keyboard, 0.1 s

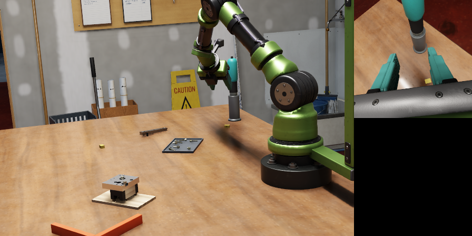R 133 310 1875, 29 65 70, 92 0 -38, 50. Camera 455, -1 22 98, 100 7 0

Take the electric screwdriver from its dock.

> d5 f2 w4
